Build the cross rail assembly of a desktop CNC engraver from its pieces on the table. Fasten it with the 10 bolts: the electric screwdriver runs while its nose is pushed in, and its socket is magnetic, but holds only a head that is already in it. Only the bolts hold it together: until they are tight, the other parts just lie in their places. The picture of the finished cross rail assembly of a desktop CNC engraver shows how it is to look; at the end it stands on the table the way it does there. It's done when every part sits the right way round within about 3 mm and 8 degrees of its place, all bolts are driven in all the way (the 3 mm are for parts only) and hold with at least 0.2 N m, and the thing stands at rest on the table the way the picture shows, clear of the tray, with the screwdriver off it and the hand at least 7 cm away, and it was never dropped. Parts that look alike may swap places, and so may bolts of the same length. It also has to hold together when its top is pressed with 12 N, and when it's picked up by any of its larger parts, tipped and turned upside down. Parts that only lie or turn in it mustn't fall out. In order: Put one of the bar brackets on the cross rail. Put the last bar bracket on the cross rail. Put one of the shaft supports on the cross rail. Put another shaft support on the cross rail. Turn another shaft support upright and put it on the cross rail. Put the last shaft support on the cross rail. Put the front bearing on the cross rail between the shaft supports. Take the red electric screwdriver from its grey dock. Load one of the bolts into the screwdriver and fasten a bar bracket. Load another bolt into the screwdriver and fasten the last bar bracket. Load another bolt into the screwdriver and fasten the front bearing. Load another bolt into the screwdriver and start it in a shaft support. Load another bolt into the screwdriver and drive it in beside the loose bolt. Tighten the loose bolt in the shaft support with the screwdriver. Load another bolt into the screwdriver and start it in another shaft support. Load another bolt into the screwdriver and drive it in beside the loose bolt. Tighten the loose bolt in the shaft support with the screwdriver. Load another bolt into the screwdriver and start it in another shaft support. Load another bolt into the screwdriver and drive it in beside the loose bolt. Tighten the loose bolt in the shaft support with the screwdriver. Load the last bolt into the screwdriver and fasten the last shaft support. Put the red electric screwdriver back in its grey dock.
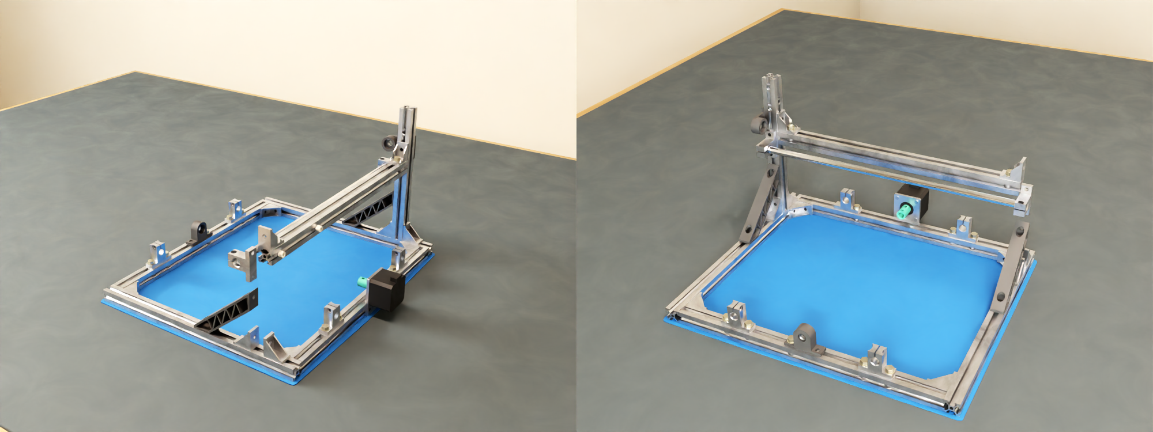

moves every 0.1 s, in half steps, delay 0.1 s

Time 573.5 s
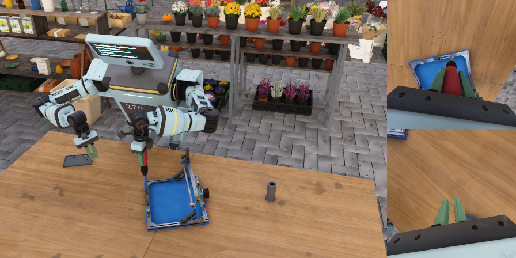C532 R365782640524595483414513450014e294736702 L443750581498600505527496596031e514711607

R413516560526534521500
R412520562524532521500
R417522559519528520500 L500498500
R424522556515524517500
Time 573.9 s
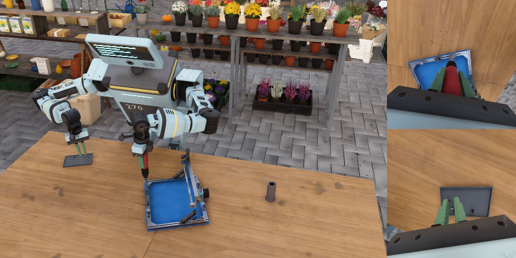C532 R348785652509599494405507471014e291731713 L443750581498600505527496596031e514711608

R441524543512518513500
R460526527507510507500
R477522512
hold
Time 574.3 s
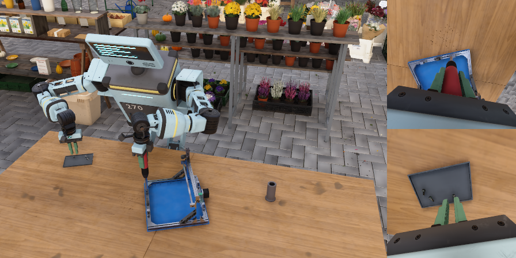C532 R337791660500600500402500482014e290729721 L443750581498600505527496596031e514711607

hold
hold
hold
hold
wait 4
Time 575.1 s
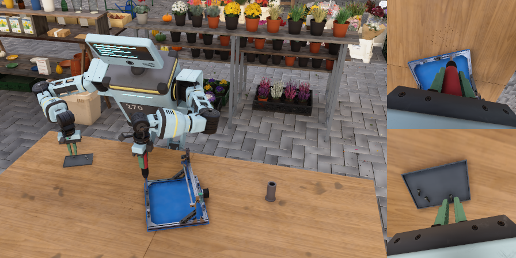C532 R336791660500600500402500482014e290729721 L443750581498600505527496596031e514711608

hold
hold
hold
hold
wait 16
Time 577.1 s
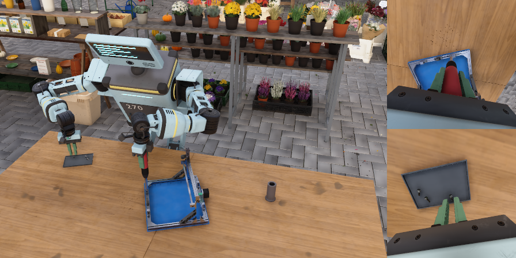C532 R336791660500600500402500482014e290729721 L443750581498600505527496596031e514711608

L500500500
L500504498
L498508498
L498508498
L498510500
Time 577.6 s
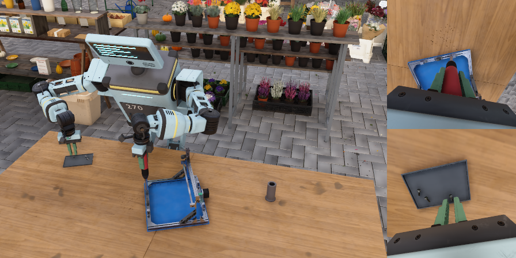C532 R336791660500600500402500482014e290729721 L443751580498600505527496596031e513712607

L500510500
L500508500
L500506500
L500508502
